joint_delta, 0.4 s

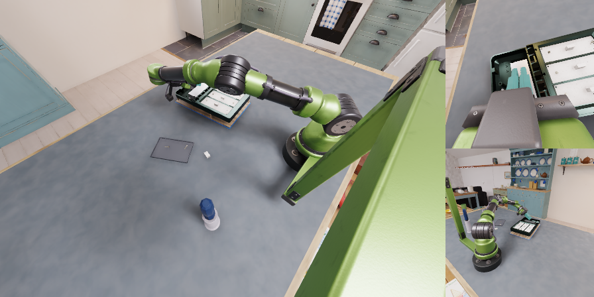R joints -37 69 -38 52 -47 95 80, 552 34 87, 5 -82 -57, -100 -7 1, 6. Camera 27 448 533, 36 -41 -84, -75 -67 0

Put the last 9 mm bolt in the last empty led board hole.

R535311608691567375327494
